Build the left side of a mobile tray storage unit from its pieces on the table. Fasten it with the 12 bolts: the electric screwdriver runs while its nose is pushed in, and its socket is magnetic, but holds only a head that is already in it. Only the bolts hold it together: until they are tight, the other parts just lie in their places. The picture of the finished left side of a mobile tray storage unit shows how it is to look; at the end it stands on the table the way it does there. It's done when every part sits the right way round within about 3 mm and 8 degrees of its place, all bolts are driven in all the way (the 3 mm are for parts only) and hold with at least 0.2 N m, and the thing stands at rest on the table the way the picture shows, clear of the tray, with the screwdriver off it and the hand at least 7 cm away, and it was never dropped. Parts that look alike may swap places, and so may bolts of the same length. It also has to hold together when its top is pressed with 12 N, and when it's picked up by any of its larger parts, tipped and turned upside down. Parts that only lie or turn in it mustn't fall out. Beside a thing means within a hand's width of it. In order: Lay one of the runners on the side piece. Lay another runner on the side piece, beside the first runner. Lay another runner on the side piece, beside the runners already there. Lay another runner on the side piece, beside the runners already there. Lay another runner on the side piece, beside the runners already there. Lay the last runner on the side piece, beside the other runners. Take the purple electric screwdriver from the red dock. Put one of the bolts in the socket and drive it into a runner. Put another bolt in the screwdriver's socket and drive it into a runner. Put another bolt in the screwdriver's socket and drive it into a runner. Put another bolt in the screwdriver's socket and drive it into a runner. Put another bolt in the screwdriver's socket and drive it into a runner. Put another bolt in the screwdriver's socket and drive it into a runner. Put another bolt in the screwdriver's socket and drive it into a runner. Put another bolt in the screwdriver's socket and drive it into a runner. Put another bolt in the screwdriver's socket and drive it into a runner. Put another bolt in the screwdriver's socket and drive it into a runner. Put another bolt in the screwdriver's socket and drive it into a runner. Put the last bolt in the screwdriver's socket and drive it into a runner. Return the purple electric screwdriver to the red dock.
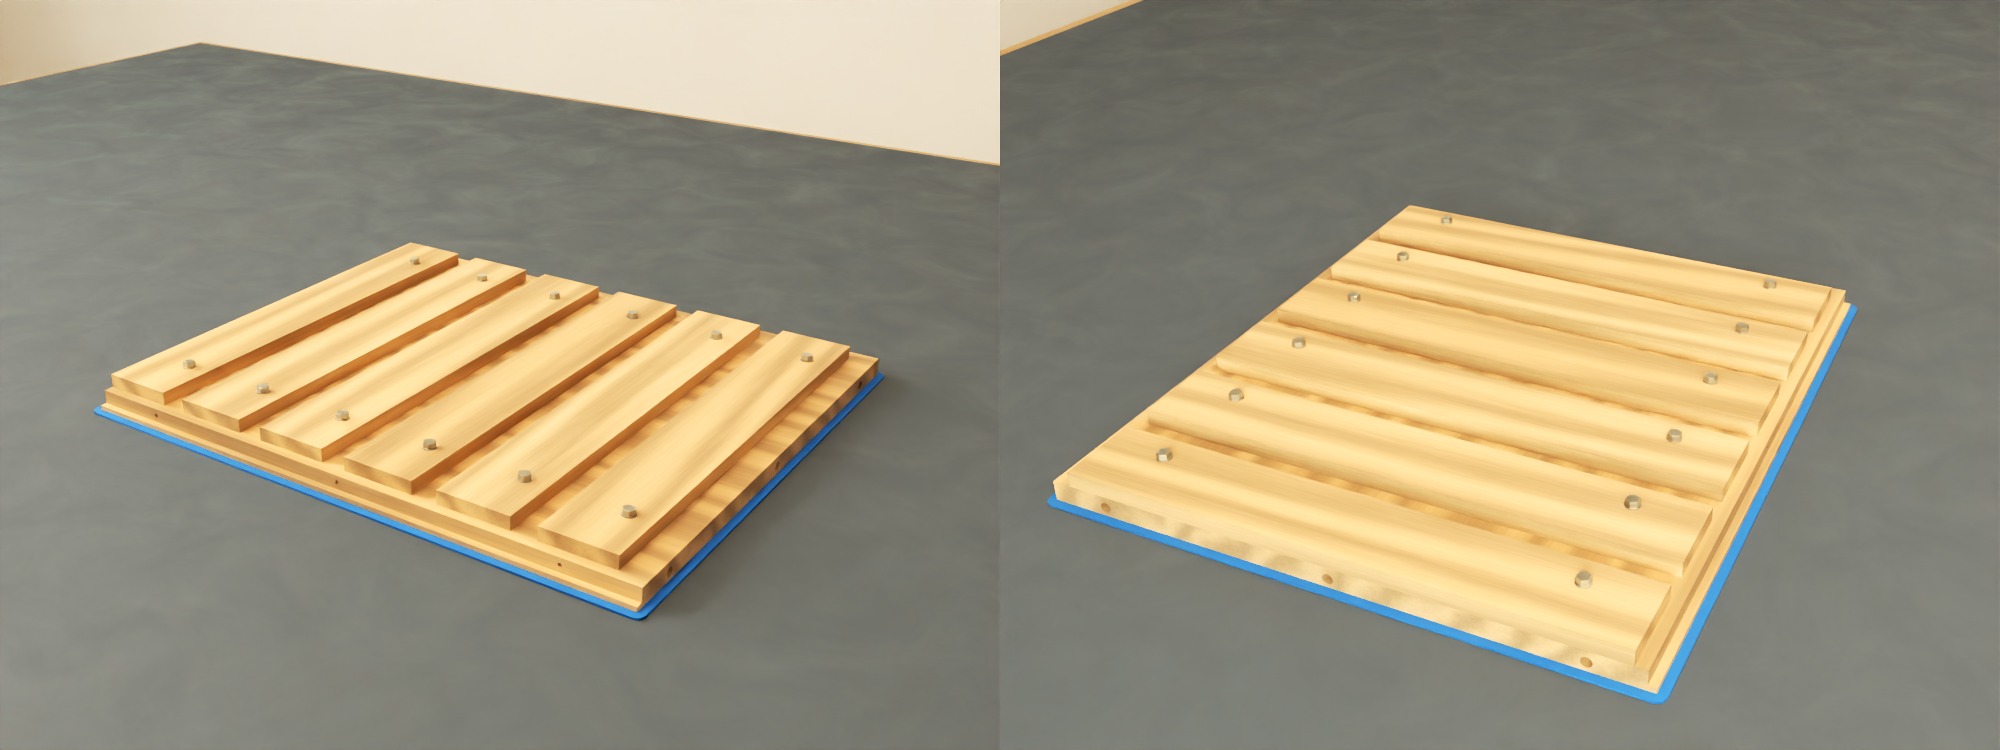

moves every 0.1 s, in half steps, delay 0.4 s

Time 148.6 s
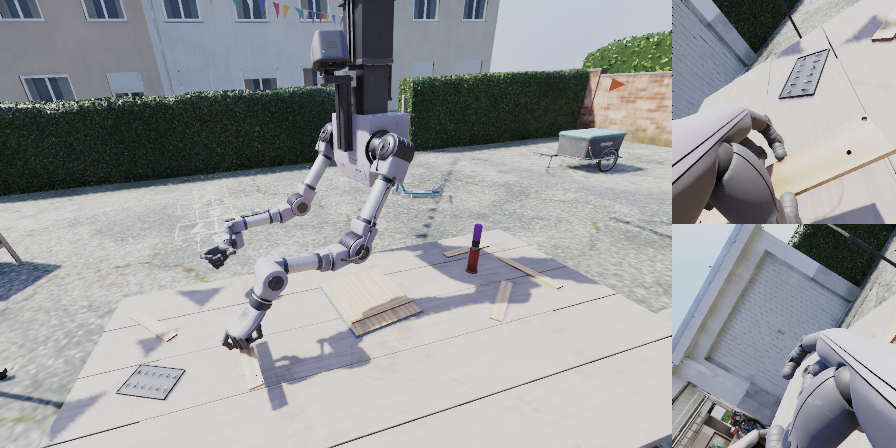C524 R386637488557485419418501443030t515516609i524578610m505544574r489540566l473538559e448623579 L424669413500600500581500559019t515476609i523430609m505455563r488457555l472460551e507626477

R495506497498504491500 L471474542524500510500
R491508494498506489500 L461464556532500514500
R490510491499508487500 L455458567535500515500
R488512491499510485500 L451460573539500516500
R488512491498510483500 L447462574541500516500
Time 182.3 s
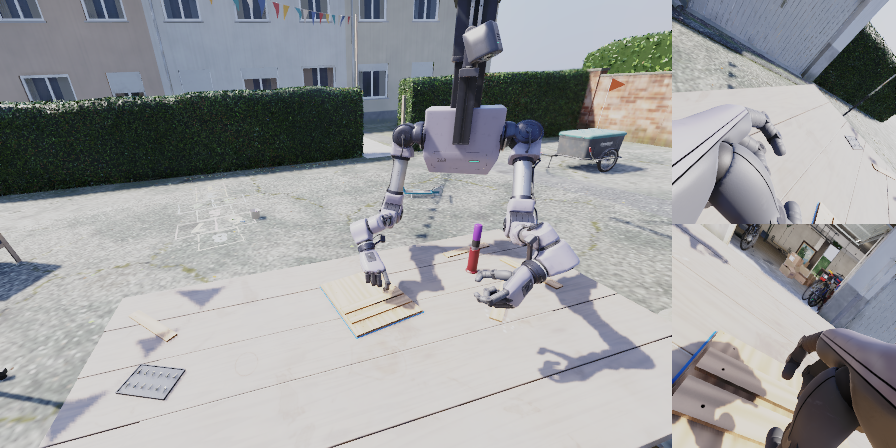C524 R529669478507598484525483405032t515514610i524578611m505544574r489540566l473537559e555638578 L583628416417535543537477590030t515485609i524423609m505456574r489460566l473462560e654622495

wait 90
L502500500
L511504507494506499500
L521512515489512495500
L538520528483520494500
L553528538475528492500
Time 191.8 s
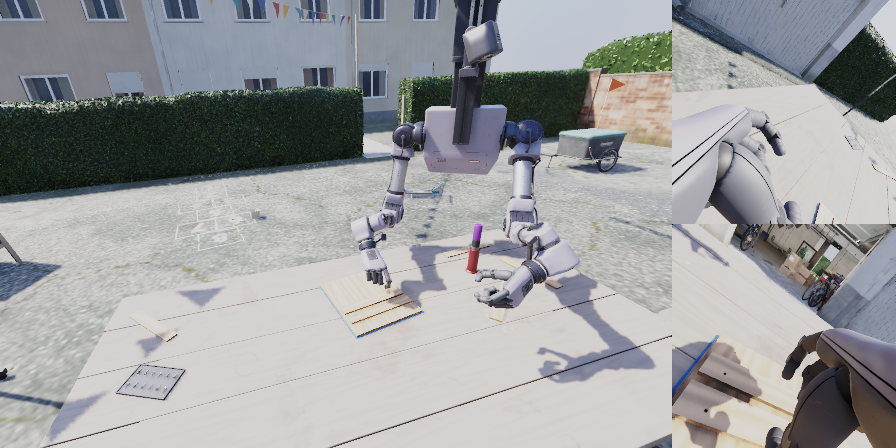C524 R529668479507598484525483405032t515514610i524578611m505544574r489540566l473537559e556638578 L583628416417535543537477590030t515485609i524423609m505456574r489460566l473462560e654622495

L569536546467536490500
L576538551464540489500
L581540557462542487500
L580540559462542487500
L580542559462544487500
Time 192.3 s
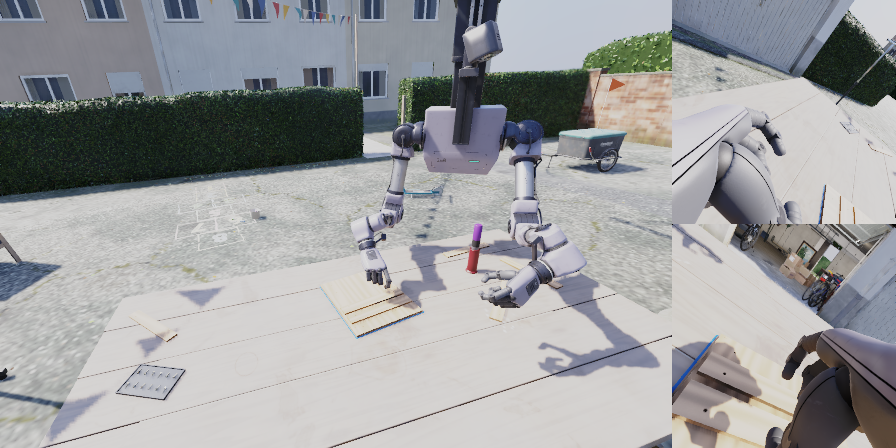C524 R529668479507598484525483405032t515514610i524578611m505544574r489540566l473537559e556638578 L592633422426546549550489586030t515485609i524423609m505456574r489460566l473462560e664625497

L581542557462544487500
L581542557462544487500
L580542559462544487500
L580542559462544487500
L579542556462542487500
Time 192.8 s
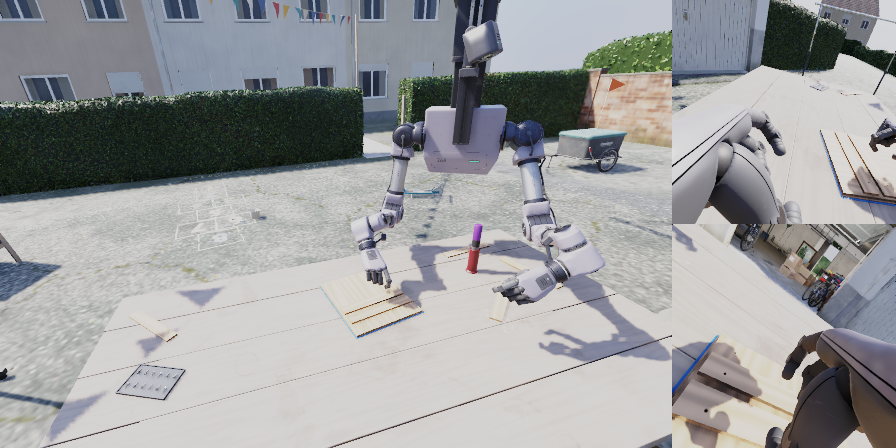C524 R529668479507598484525483405032t515514610i524578611m505544574r489540566l473537559e556638578 L616645438455573551580509559030t515485609i524423609m505456574r489460566l473462560e681628503

L581542557462542487500
L582544561462542487500
L581544563462542487500
L580544561464542487500
L571540554468538488500
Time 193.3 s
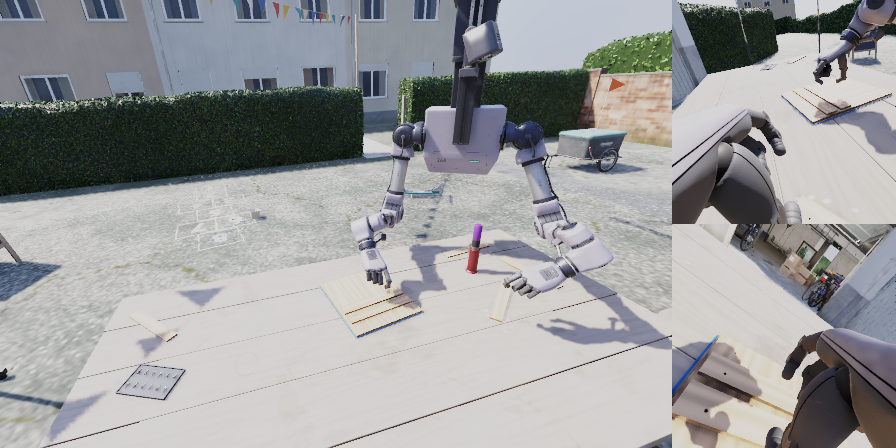C524 R529668479507598484525483405032t515514610i524578611m505544574r489540566l473537559e556638578 L636656451479591535596513524030t515485609i524423609m505456574r489460566l473462560e698629513

L559534545473532491500
L541524533481522493500
L528516521487514495500
L512508509
L503502503498502500500
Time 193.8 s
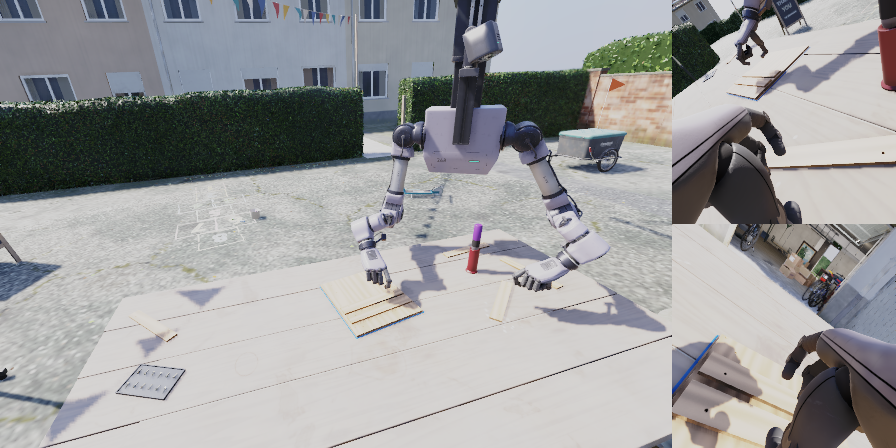C524 R529668479507598484525483405032t515514610i524578611m505544574r489540566l473537559e556638578 L657667465497600508599504485030t515485609i524423609m505456574r489460566l473462560e717625528

L500500500
hold
hold
B500500499
B496503489
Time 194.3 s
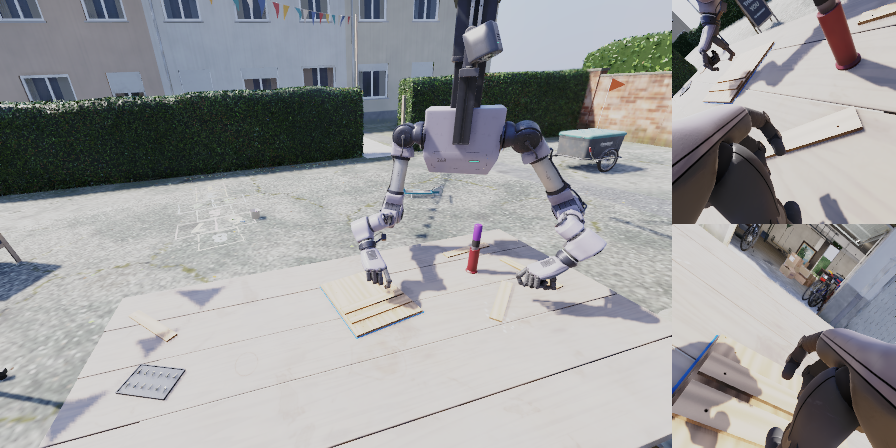C524 R529668479507598484525483405032t515514610i524578611m505544574r489540566l473537559e556638578 L662670468500600499597500476030t515485609i524423609m505456574r489460566l473462560e722623531

B489508472
B483514455
B479517444
B479517443
B483514454
B489509470
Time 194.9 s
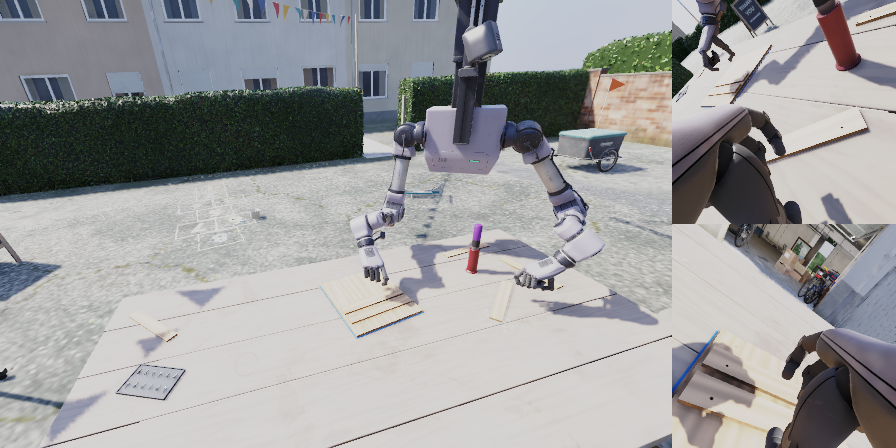C524 R527668488506598484519483403032t515514610i524578611m505544574r489540566l473537559e560638585 L658670468500600500595500470030t515485609i524423609m505456574r489460566l473462560e722623527

hold
hold
hold
hold
hold
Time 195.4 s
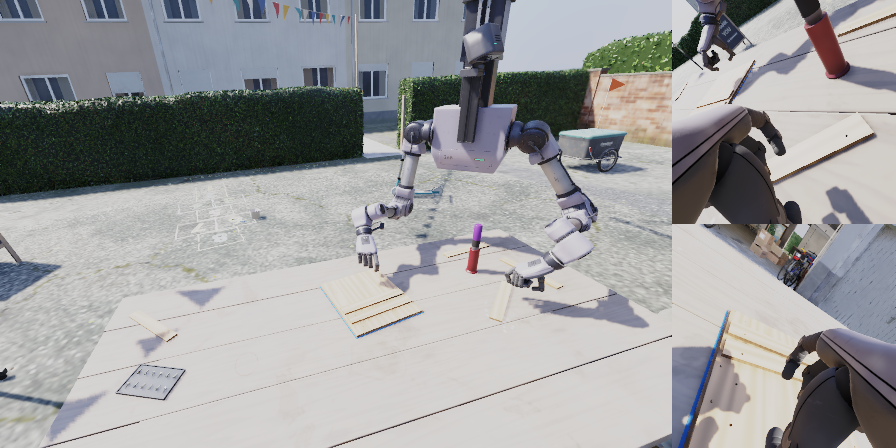C524 R525668507504598483505483402032t515514610i524578611m505544574r489540566l473537559e571638599 L652670469500600500590500456030t515485609i524423609m505456574r489460566l473462560e723623518

hold
hold
hold
hold
hold
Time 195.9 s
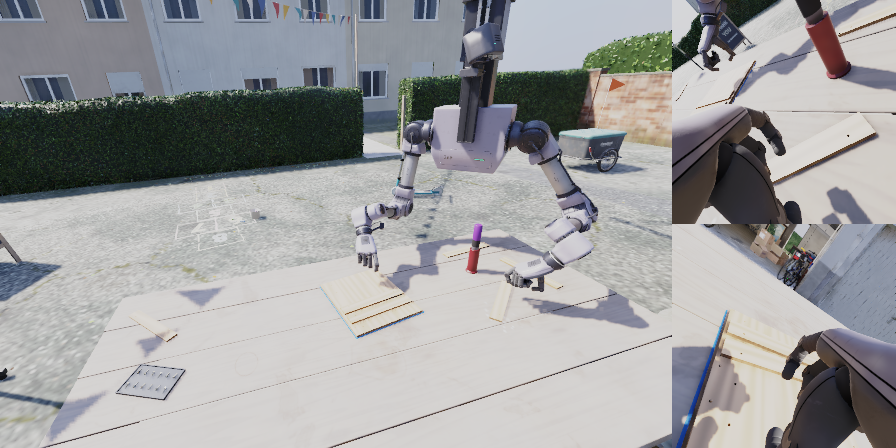C524 R524668506504598483505483402032t515514610i524578611m505544574r489540566l473537559e571638598 L652670469500600500590500457030t515485609i524423609m505456574r489460566l473462560e723623518

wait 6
L498502501
L489508503
L478516507
L464526512
L455534516
L453540517
L457540514
L469534509
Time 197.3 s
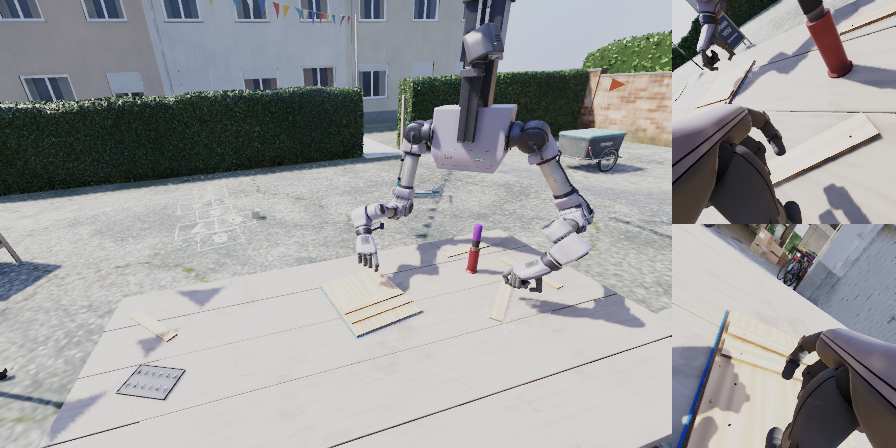C524 R525668506504598483505483402032t515514610i524578611m505544574r489540566l473537559e571638598 L649673470500600500590500457030t515485609i524423609m505456574r489460566l473462560e716628522

L483526504
L494518501
L500510500
hold
hold
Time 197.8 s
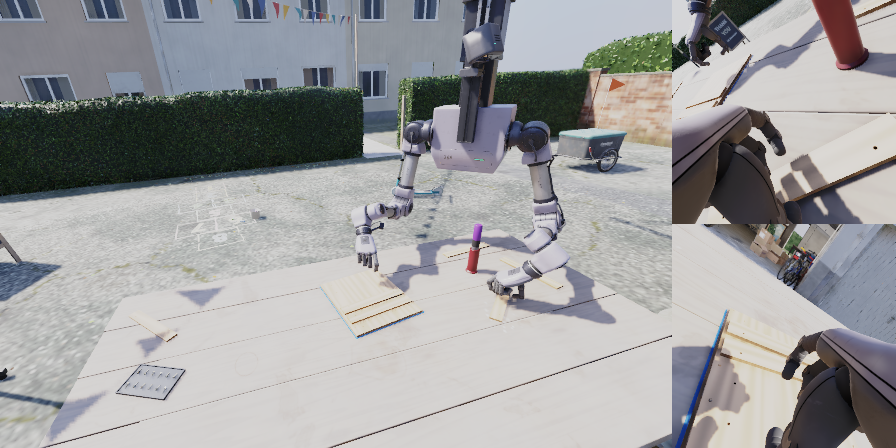C524 R524668506504598483505483402032t515514610i524578611m505544574r489540566l473537559e571638598 L639683473500600500590500457030t515485609i524423609m505456574r489460566l473462560e700635529

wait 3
L500502500
L500504500
L500506498
L500506498
L500506498
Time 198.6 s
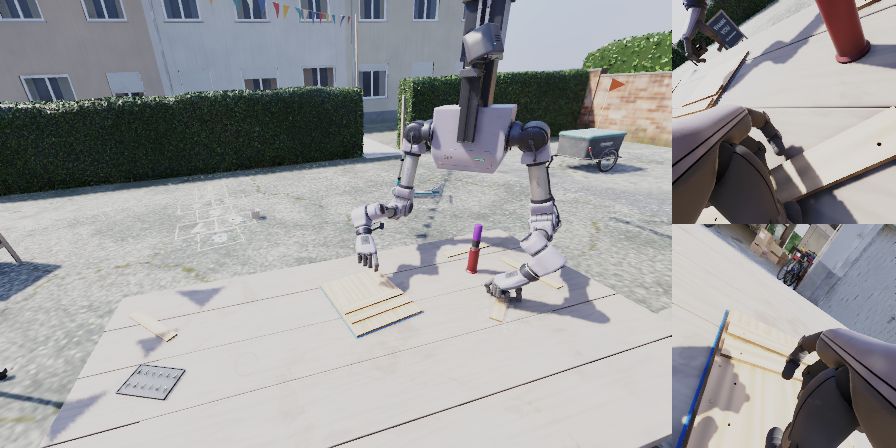C524 R524668506504598483505483402032t515514610i524578611m505544574r489540566l473537559e571638598 L639684473500600500590500457030t515485609i524423609m505456574r489460566l473462560e699636529

L500504500
L500506500
L500508500
L500500500
hold
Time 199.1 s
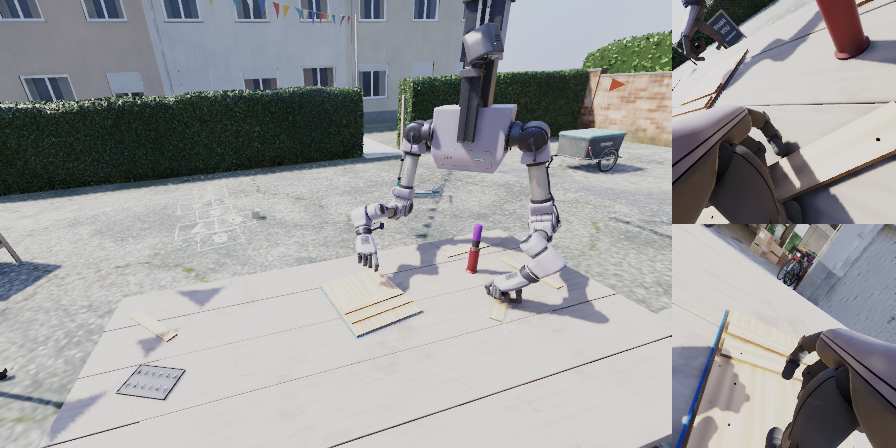C524 R524668506504598483505483402032t515514610i524578611m505544574r489540566l473537559e571638598 L639685473500600500590500457030t515485608i524423609m505456574r489460566l473462560e699636529

Li500499501
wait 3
Lt500498500i500502500
Lt500496500i500503500
Lt500490498i499510497m500500497r500500497l500500498
Lt501483496i499516494
Lt502483495i499516494m500500497r500500497l500500497
Lt502485496m500500497r500500497
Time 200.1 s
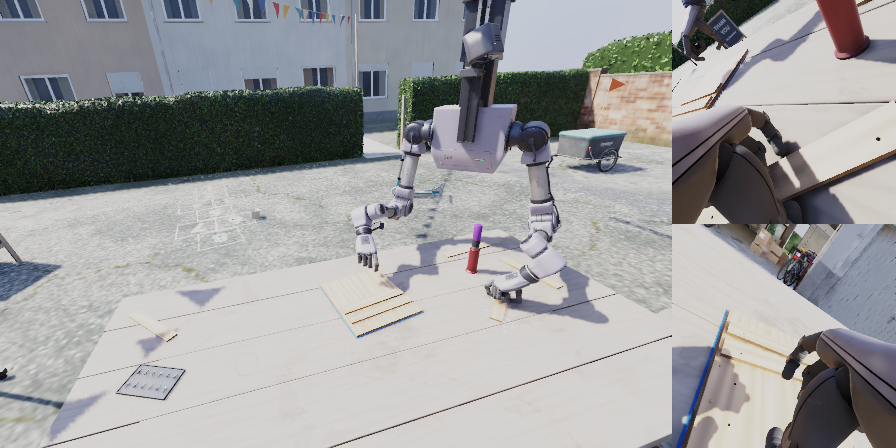C524 R524668506504598483505483402032t515514610i524578611m505544574r489540566l473537559e571638598 L639685473500600500590500457028t515483608i524424609m505456574r489460566l473462560e699636529

Li499514495m500500497r500500497l500500498
L500496502i499514495m500500497r500500497l500500498
L498490501m500500497r500500497l500500498
L498484501m500500497l500500498
L500476500t502486495m500500497r500499497l500499498
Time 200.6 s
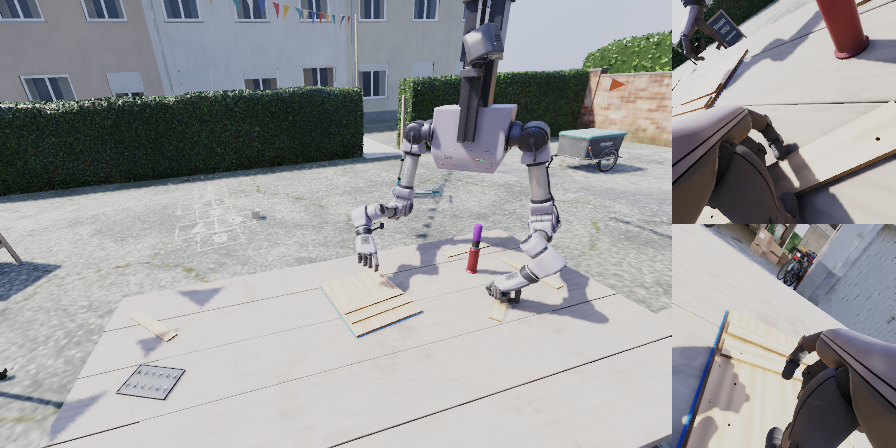C524 R525668506504598483505483402032t515514610i524578611m505544574r489540566l473537559e571638598 L639685473500600499590500457019t515476608i523429608m505456569r489460561l473462556e699636529

L500466498i499515494m500500497l500499498
L500458498l500499498
L500454498m500499498r500499499l500499498
L502456500
L502460500r500498499l500499499
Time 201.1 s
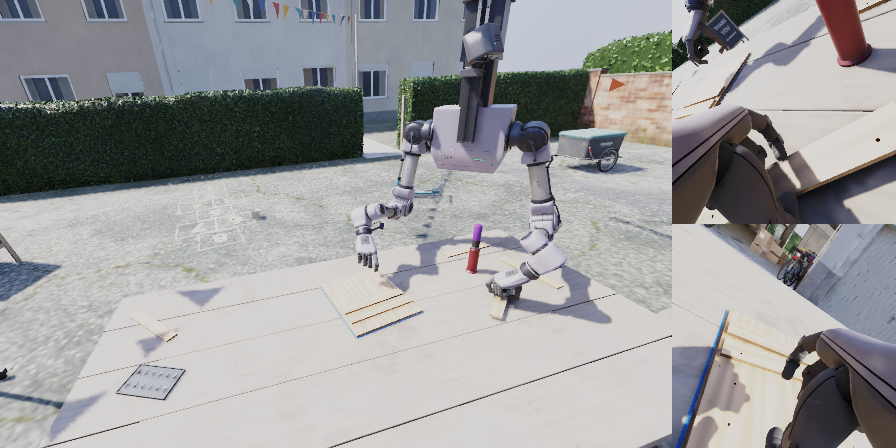C524 R524668506504598483505483402032t515514610i524578611m505544574r489540566l473537559e571638598 L639679473500600499590500457018t515476609i523430609m505456564r488459557l473461553e700635528

L500466500502500499500
L498480500
hold
hold
hold
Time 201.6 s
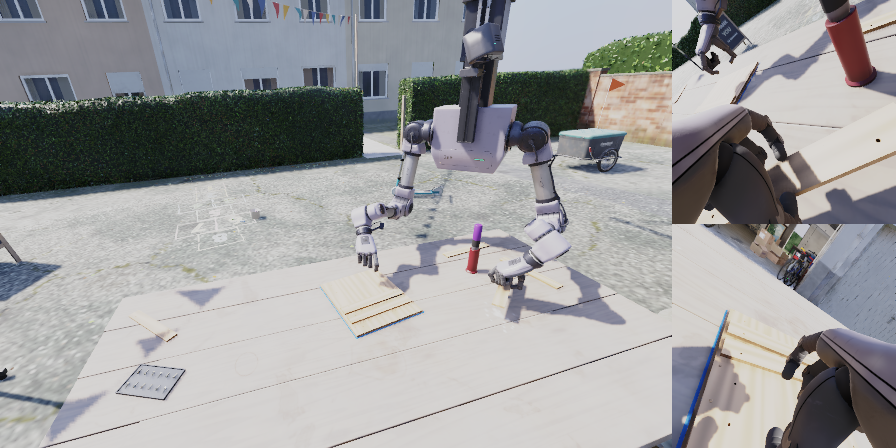C524 R525668506504598483505483402032t515514610i524578611m505544574r489540566l473537559e571638598 L639670473500600500590500457019t515476609i523430609m505455563r488457556l472460551e704633525

hold
L500500500
hold
hold
hold
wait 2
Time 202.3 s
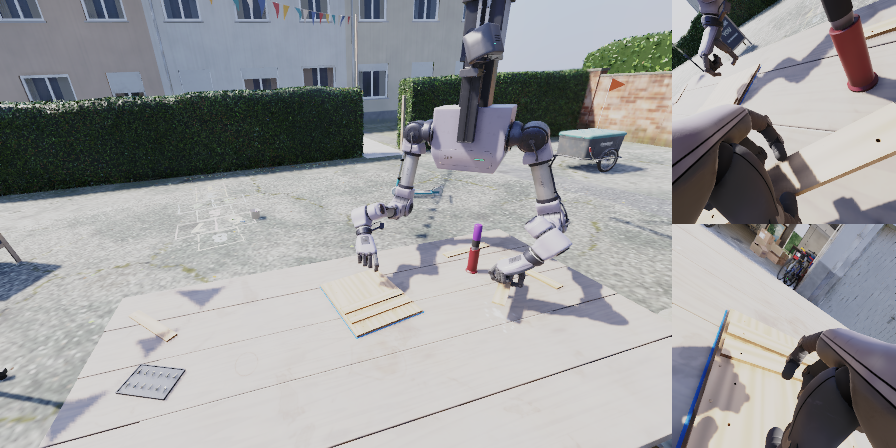C524 R524668506504598483505483402032t515514610i524578611m505544574r489540566l473537559e571638598 L639669473500600500590500457019t515476609i523430609m505455563r488457556l472460551e704633525

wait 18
R500496500 L500496500
R500486500e500486500 L500486500e502486500
R500474500e500472500 L500474500e502472500
R500464500e500460500 L500464500e501460502
R500458500e500454500 L500456500e501454502
R500446500e500446500 L500446500e500446500
R500438500e500436500 L500438498e500436502
R500432500e500426500 L500432500e500428502
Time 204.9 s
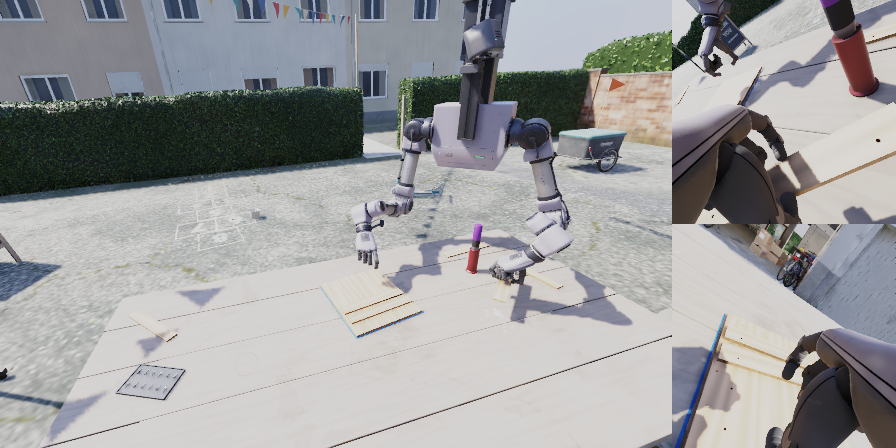C524 R525662506504598483505483402032t515514610i524578611m505544574r489540566l473537559e571633598 L639663473500600500590500457019t515476609i523430609m505455563r488457556l472460551e704629524

R500430500e502416500 L500430500e497418505
R500424500e502404500 L500424500e494406509
R499426498e506394501 L500426498e491398512
R498424500e507382504 L500424498e488388516
R500430500e511376507 L500430498e482384522
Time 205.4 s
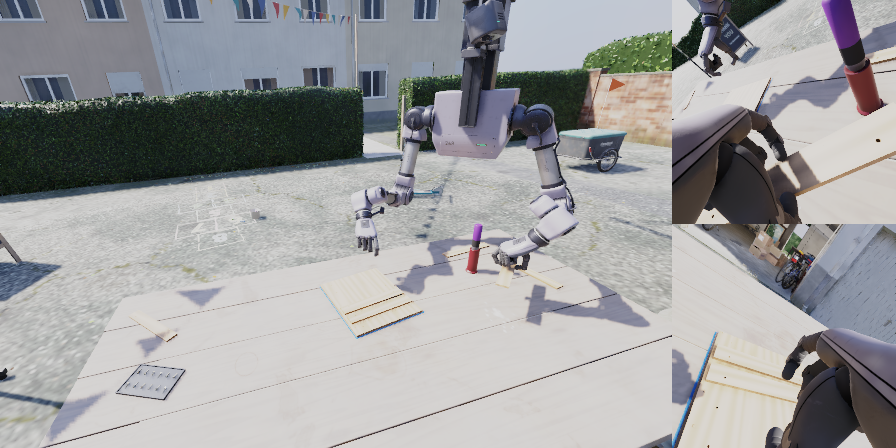C524 R525647507504598483505483402032t515514610i524578611m505544574r489540566l473537559e570620598 L639647473500600500590500457019t515476609i523430609m505455563r488457556l472460551e706615523

R500436500e513372507 L500436500e479382528
R500442500e515368508 L500440500e476380531
R500448498e517370508 L500448498e475382533
R500458500e518376509 L500458498e473390535
R500470500e518388511 L500470498e473402537
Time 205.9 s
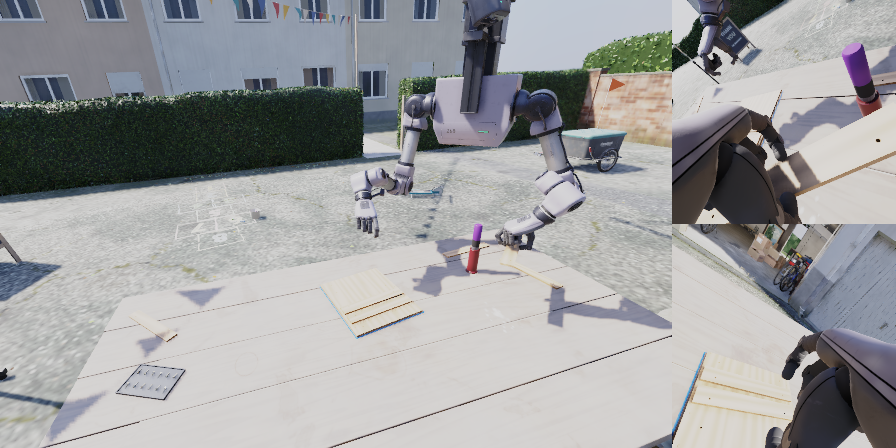C524 R524627507504598483505483402032t515514610i524578611m505544574r489540566l473537559e569608597 L639627473501600500590499457019t515476609i523430609m505455563r488457556l472460551e707602520

R500482500e516402510 L500480500e475414535
Re515420508 Le478432532
Re513442507 Le482450524
Re509460504 Le487466518
hold
